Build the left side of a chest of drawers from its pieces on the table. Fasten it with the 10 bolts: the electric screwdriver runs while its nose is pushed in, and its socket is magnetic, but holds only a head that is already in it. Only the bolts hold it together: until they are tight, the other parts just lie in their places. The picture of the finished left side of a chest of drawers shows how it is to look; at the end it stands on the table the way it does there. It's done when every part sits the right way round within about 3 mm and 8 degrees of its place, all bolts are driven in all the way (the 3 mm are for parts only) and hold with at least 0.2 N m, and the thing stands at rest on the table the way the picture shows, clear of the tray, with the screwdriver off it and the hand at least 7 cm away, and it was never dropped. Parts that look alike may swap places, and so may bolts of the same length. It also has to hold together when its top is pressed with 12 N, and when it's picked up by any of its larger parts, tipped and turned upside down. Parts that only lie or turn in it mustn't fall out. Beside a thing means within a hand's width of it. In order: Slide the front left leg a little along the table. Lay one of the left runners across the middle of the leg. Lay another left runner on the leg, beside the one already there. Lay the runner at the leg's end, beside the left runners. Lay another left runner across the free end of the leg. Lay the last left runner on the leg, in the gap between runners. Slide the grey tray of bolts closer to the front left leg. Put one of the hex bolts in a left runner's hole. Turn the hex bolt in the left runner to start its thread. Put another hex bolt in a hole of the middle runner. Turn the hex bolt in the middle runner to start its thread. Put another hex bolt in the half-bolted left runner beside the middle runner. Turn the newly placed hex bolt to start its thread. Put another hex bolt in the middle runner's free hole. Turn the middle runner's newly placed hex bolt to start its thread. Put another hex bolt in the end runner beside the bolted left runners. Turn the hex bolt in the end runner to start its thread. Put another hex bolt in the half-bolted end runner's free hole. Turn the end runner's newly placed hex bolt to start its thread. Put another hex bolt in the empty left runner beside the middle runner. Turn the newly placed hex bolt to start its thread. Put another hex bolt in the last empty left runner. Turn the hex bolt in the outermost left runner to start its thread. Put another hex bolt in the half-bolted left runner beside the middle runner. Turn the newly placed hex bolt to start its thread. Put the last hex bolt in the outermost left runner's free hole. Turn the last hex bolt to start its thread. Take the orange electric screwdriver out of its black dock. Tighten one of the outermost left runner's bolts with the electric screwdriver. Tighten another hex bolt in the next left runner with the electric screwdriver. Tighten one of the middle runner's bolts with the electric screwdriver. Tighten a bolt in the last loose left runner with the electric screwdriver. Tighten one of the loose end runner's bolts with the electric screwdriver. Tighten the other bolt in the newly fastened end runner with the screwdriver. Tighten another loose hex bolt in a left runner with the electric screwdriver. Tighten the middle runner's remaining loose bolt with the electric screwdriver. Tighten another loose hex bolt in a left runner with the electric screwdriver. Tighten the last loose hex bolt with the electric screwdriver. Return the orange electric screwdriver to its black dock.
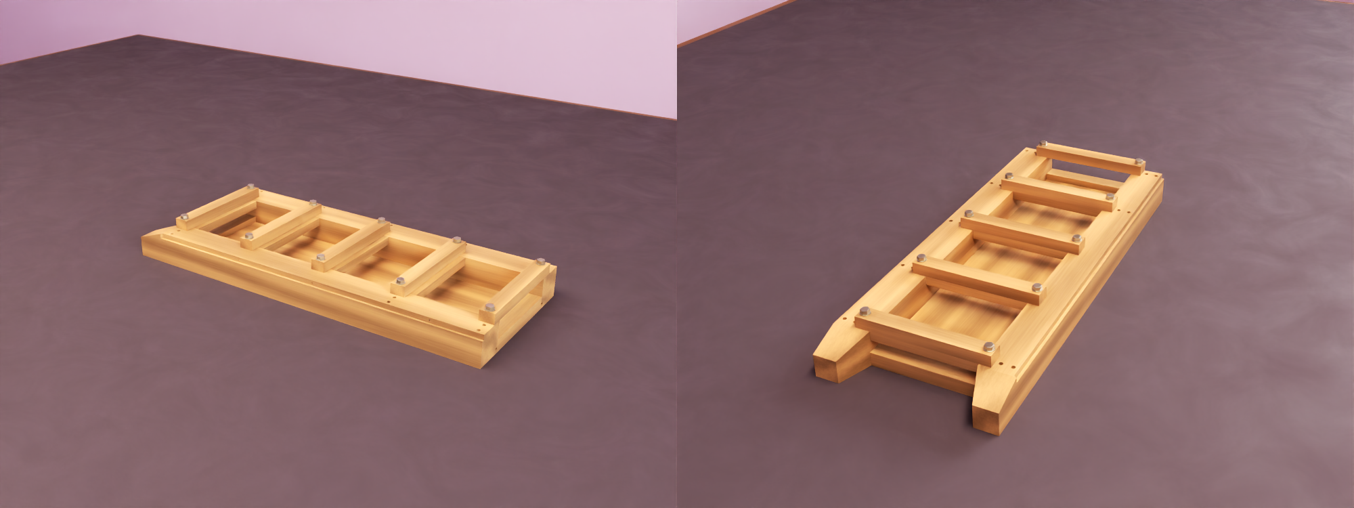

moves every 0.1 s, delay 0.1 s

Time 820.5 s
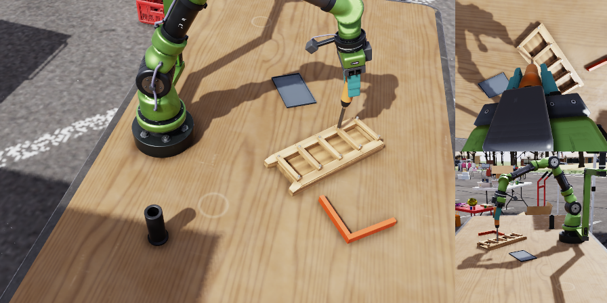C548 R585677468525597500502500400039e497597466

hold
hold
hold
hold
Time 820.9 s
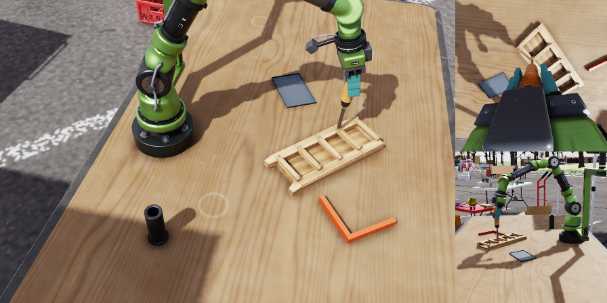C548 R585677468525597500502500400039e497597466

hold
R499507500
hold
hold
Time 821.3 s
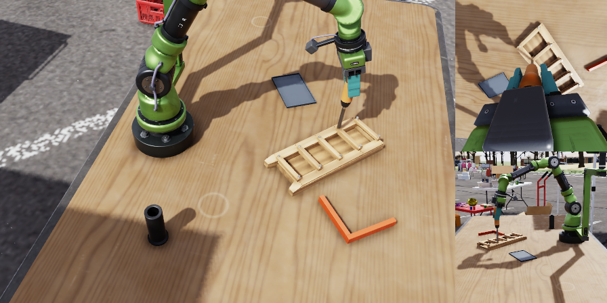C548 R585677468525597500502500400039e497597466

hold
hold
R500507500
hold
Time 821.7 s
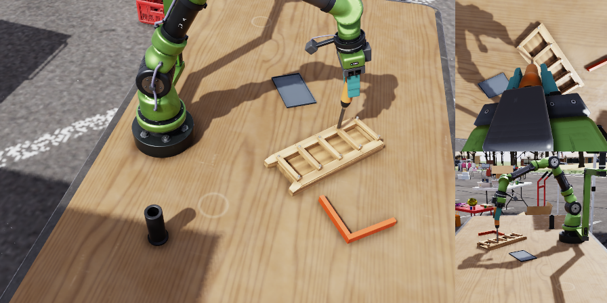C548 R585677468525597500502500400039e497597466

hold
hold
hold
hold
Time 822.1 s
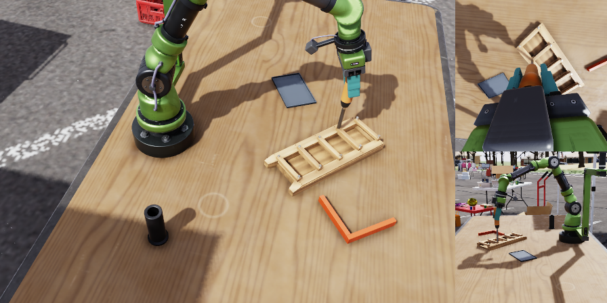C548 R585677468525597500502500400039e497597466

hold
hold
R499507500
hold
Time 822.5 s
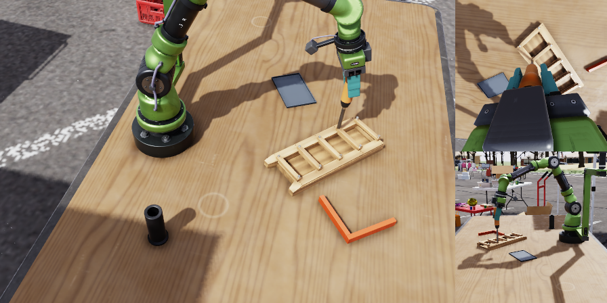C548 R585677468525597500502500400039e497597466

hold
hold
hold
hold
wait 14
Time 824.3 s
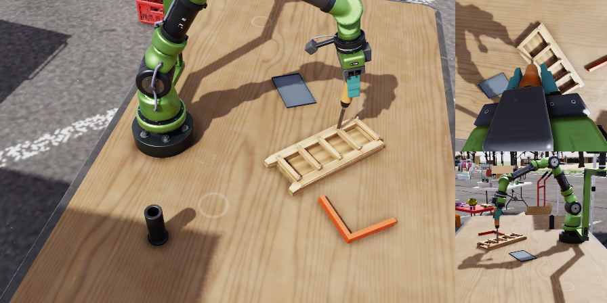C548 R585677468525597500502500400039e497597466

hold
hold
hold
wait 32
R500506499501500501500
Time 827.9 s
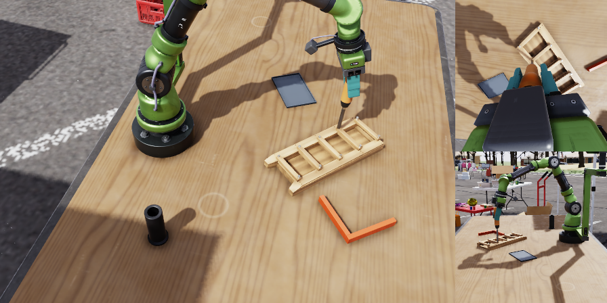C548 R585677468525597500502500400039e497597466

R501505498502500501500
R503504494504500503500
R505503491507500505500
R507504486511500507500
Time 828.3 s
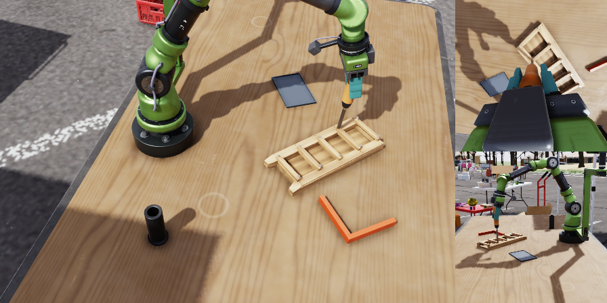C548 R586677466521598507502507400039e500598463

R509506483513500508500
R511509481515500510500
R511511481515500510500
R510511483514500509500
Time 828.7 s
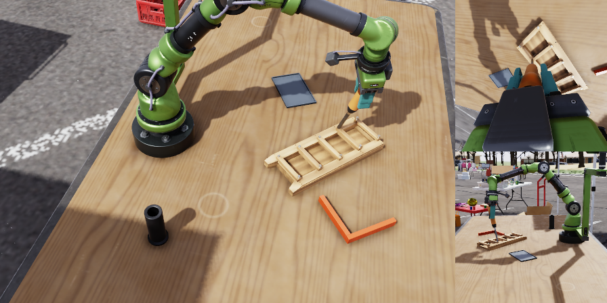C548 R591679458508595529500529404039e511608453

R509509485511500507500
R506505489507500505500
R505500494503500502500
R504491503497499498500
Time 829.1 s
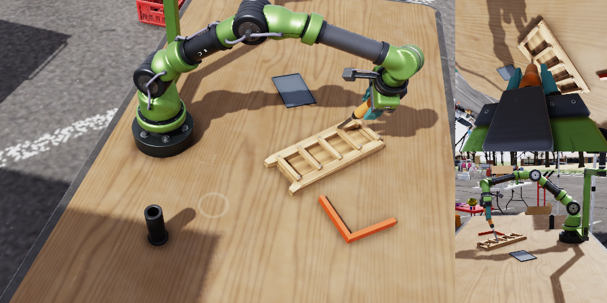C548 R594680453500591541497541409039e518617447

R505484514492499494500
R507482528486498490500
R508485538481496487500
R509489542480496487500
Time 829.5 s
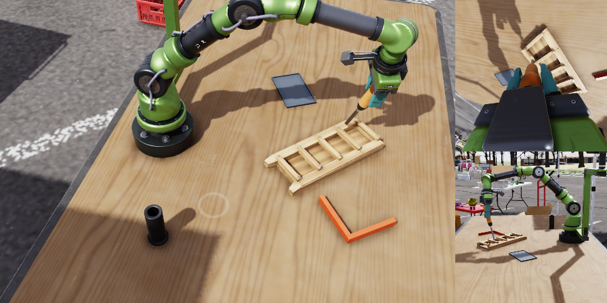C548 R597674464512597522505521402039e513608458

R509493538482497488500
R506497527488498492500
R502499517493498496500
R500500507
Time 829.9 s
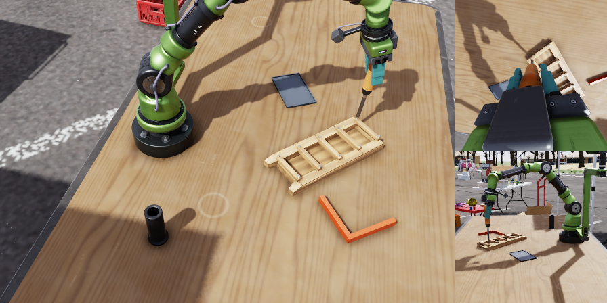C548 R600673476523597503510500400039e509605469

R500499502
hold
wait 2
R500499500
hold
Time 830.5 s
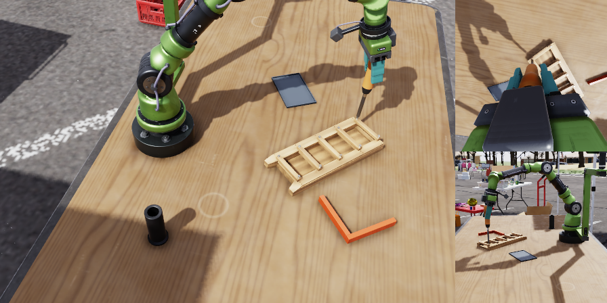C548 R600673477524597502510500401039e509605469

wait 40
R500501500
R500503501
R500505501
R500504500
R500505500
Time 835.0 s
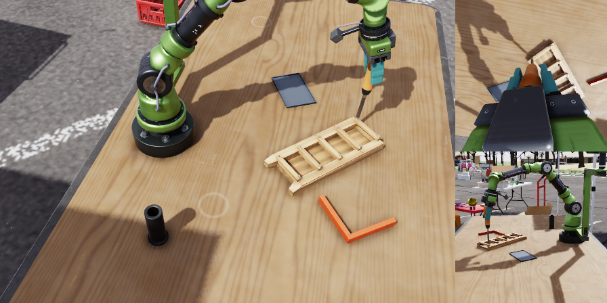C548 R600674477524597502510500401039e510605469

R500506500
R500506500
R500506500
R499507500500500500500
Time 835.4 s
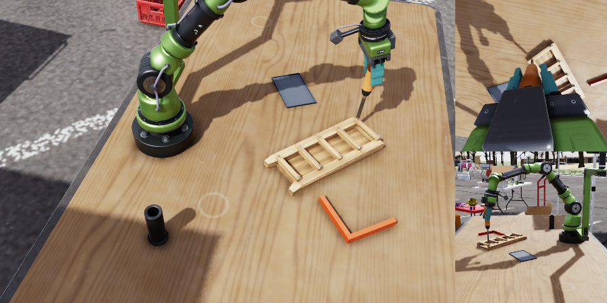C548 R600675477524597502510499401039e510605469

hold
R500506502
R501507502
hold
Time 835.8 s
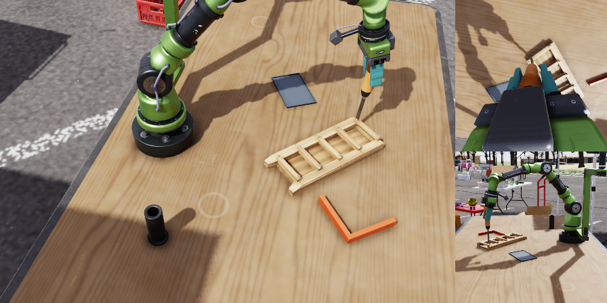C548 R600675477523597501510499401039e510605469

hold
hold
R499507499
hold
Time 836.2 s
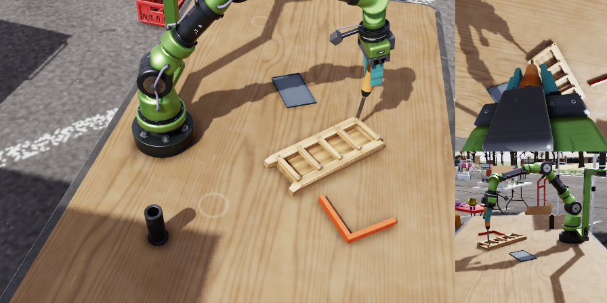C548 R600675477524597502510500401039e510605469

R500508499
hold
hold
hold
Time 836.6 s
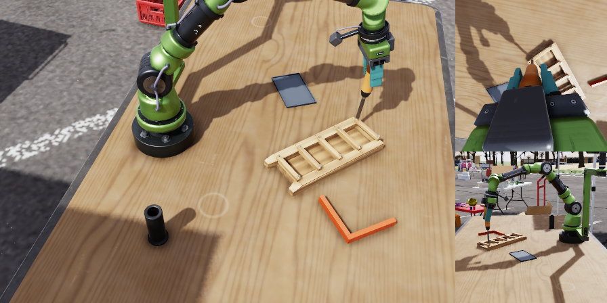C548 R600676477524597502510500401039e510605469

R500507500
hold
R500507499
hold
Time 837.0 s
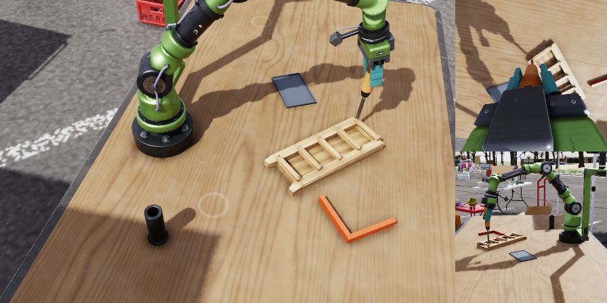C548 R600676477524597502510500401039e510605469

R499508499
hold
hold
R500507500
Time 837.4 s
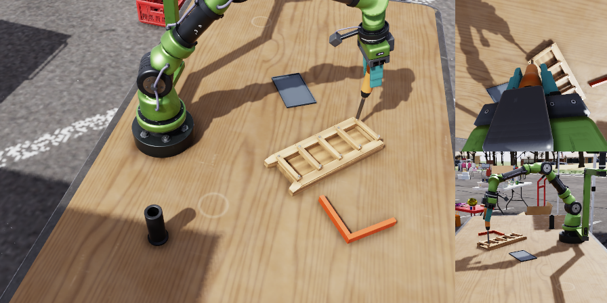C548 R600676477524597502510500401039e510605469

hold
hold
R500508499
hold
